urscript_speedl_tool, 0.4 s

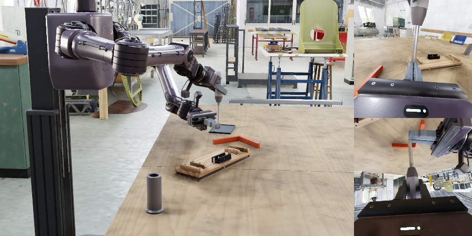R 162 280 1680, 65 54 54, -64 0 77, 29. L 150 416 1684, 53 10 -84, -84 0 -54, 1. Base. Camera 1265, 0 22 97, 100 0 0

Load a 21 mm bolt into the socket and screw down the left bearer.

speedl(in_tool([0.001, 0.007, -0.001, -0.55, 0.01, -0.35]), a=5) # right
rq_move(255) # right
speedl(in_tool([0.000, -0.008, -0.001, -0.65, 0.00, 0.05]), a=5) # left
rq_move(255) # left
set_base([0.000, 0.000, 0.000])
